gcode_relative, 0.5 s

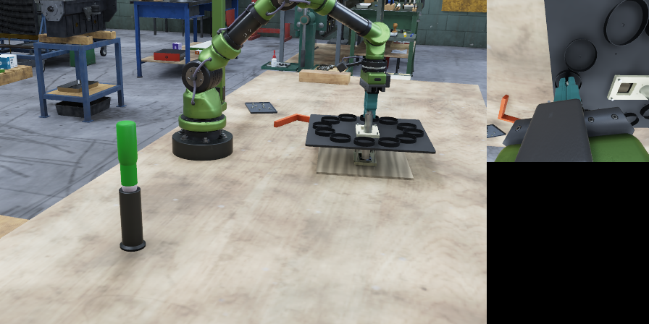R 435 186 103, 0 0 -100, 35 -94 0, 5. Camera 563 -1418 504, -28 90 -33, 95 30 1

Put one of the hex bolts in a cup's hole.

G91 G1 X-0.3 Y0.2 Z0.9 A-0.1 B-0.3 C-55.9 S0.0
